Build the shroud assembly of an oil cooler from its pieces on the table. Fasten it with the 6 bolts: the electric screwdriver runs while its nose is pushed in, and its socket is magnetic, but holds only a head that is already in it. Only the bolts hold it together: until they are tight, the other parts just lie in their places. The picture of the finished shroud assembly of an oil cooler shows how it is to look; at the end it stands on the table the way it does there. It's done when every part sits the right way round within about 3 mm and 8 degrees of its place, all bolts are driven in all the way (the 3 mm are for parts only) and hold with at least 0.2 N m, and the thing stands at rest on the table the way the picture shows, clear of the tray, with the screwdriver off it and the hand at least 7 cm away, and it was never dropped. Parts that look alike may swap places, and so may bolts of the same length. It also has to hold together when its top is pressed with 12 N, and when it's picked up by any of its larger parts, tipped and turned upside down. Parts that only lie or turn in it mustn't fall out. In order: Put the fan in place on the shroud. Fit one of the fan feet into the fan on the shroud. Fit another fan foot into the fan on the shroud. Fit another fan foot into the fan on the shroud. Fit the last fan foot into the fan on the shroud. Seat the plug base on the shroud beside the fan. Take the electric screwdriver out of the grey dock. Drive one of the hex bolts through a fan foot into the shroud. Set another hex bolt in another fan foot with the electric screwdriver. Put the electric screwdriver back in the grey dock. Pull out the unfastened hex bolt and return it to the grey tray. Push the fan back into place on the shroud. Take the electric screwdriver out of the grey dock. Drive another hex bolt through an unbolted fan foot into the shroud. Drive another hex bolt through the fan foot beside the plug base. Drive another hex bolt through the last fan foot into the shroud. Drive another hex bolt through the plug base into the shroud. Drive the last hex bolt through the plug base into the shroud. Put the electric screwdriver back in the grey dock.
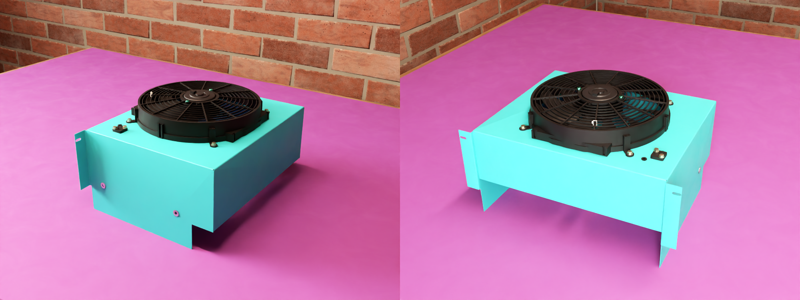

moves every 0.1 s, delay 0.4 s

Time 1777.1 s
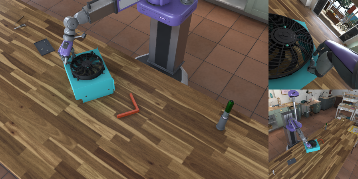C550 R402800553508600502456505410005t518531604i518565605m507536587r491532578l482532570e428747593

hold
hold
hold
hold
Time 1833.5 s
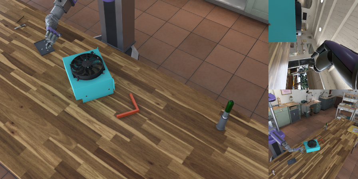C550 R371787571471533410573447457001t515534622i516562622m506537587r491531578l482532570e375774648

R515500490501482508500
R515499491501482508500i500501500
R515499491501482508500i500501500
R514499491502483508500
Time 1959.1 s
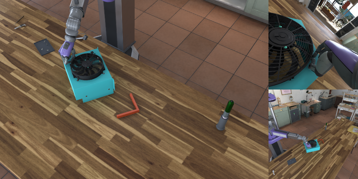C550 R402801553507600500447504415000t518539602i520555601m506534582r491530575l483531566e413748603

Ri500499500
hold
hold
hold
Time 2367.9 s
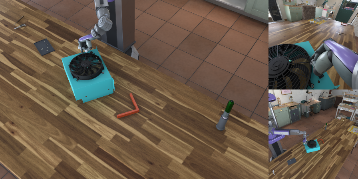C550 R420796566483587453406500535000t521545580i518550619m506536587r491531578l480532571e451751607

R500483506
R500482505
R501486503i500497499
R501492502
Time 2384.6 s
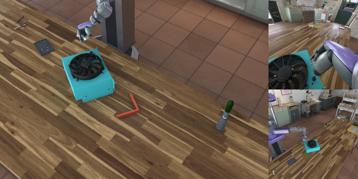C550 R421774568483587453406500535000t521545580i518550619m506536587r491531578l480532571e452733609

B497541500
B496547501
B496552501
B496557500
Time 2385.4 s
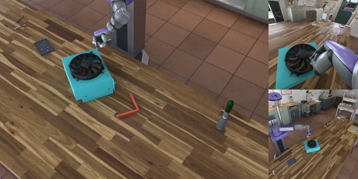C550 R450774550483587453406500535000t521545580i518550619m506536587r491531578l480532571e481733591

B494568500
B494566500
B495565501
B495563501
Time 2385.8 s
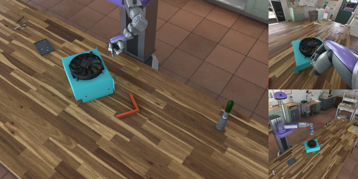C550 R474774534483587453406500535000t521545580i518550619m506536587r491531578l480532571e505733576

B495560500
B496557500
B496552500
B496547500
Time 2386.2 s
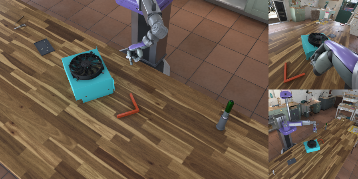C550 R499774519483587453406500535000t521545580i518550619m506536587r491531578l480532571e529733561

B496541500
B497535501
B498529501
B499521500
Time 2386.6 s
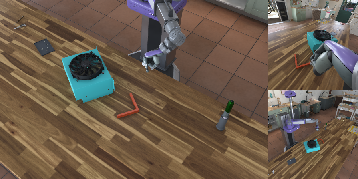C550 R518774507483587453406500535000t521545580i518550619m506536587r491531578l480532571e549733549

B499514500
hold
hold
hold
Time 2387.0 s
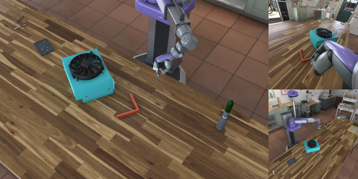C550 R530774500483587453406500535000t521545580i518550619m506536587r491531578l480532571e560732542

hold
hold
hold
hold
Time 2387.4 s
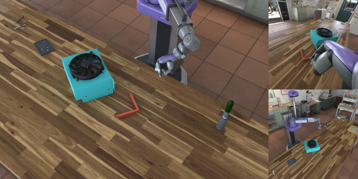C550 R531774500483587453406500535000t521545580i518550619m506536587r491531578l480532571e561732541

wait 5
Rt500500502i500504501m500500501
Rt499496518i499518504m499507512r499502507l500500502
Rt496477537i500534504m498522528r498512527l498505516
Rt495455537i502542499m498549533r496544542l494528532
Rt496453523i504536496m499559522r498560534l492556528
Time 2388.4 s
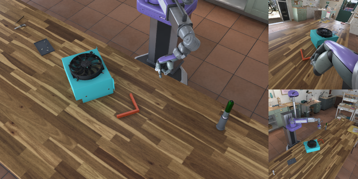C550 R531774499483587453406500535000t521545580i518550619m506536587r491531578l480532571e561733541

Rt498467507r498555514l494560511
Rt499484500m500523500l497538498
Rr500514498l500518494
Rr500508498l500507496
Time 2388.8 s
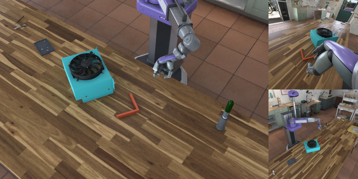C550 R531774499483587453406500534067t516506622i519595621m504582623r489570620l474559603e561733541

hold
Rr500503499
hold
hold
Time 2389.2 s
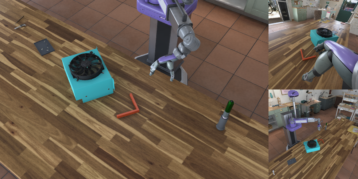C550 R531774499483587453406500535093t515490622i521604619m504605623r488603620l472600599e561733541

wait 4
R501499500500498501500
R505501499501494503500
R510502498502490505500
R514503497503486506500
R516504497504483508500
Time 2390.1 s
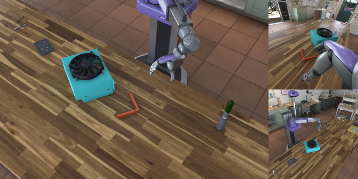C550 R531774499483587453406500534093t515490622i521604619m504605623r488606619l472601598e562733541

R516504497504482508500
R517504496503482509500
R517504496503483509500
R517504496504483509500
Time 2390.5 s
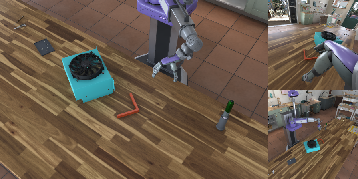C550 R536776498484587454402490515093t515490622i521604619m504605623r488606619l472602598e566736544

R516504496504483508500
R516504496503482508500
R517504496503483509500
R517504496503483509500
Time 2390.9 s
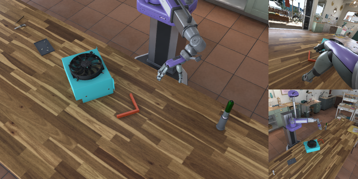C550 R544778496484588455403477489093t515490622i521604619m504605623r488606619l472602598e571740548

R518504496503483509500
R517504497503483510500
R517505497504483510500
R517504496503483510500
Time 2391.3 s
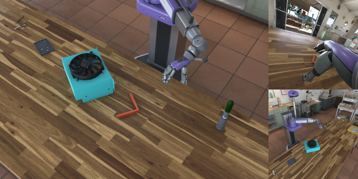C550 R551780493483588456413466464093t515490622i521604619m504605623r488606619l472602598e574744552

R517504496503483509500
R516504497503483509500
R516505497503483510500
R517505496502483510500
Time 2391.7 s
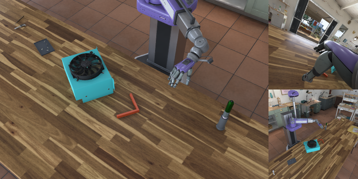C550 R558782491481588456431457443093t515490622i521604619m504605623r488606619l472602598e577748555

R517505496502484510500
R517505497502484510500
R517505497502483510500
R517504496502483511500
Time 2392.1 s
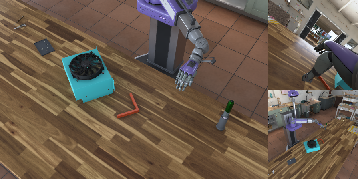C550 R566784489479587456454451426093t515490622i521604619m504605623r488606619l472602598e578751557

R517504496501484511500
R518504497501484510500
R518505497501483510500
R517506497500484511500
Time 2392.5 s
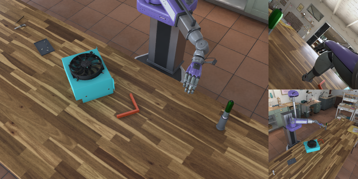C550 R573787487476585453481449416093t515490622i521604619m504605623r488606619l472602598e578754558

R516506497500484511500
R516506497500484511500
R516505496499484511500
R517505496498484512500
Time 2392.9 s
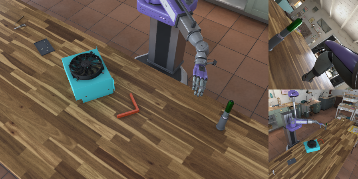C550 R581789485473581448509449415093t515490622i521604619m504605623r488606619l472602598e579757558

R516505497498484512500
R515506497498484511500
R515506497497484511500
R515506497496485512500
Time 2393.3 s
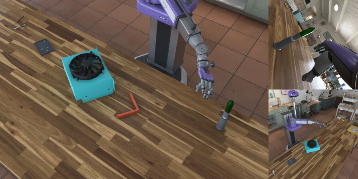C550 R588791483472576441538452421093t515490622i521604619m504605623r488606619l472602598e580760557

R515506497495485512500
R515506496494485511500
R514506496494485511500
R514506496494485512500
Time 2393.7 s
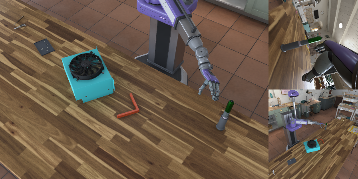C550 R595794481473569432562458433093t515490622i521604619m504605623r488606619l472602598e580763556

R513505496493486512500
R513506495492486512500
R513507495492487511500
R512507494491487511500
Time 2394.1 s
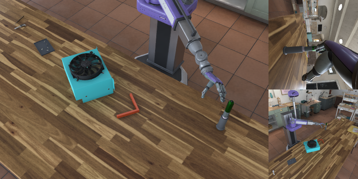C550 R602796479478558421581466452093t515490622i521604619m504605623r488606619l472602598e580768553

R511506494490487511500
R510506493490488512500
R509506493489489512500
R509505492488488511500
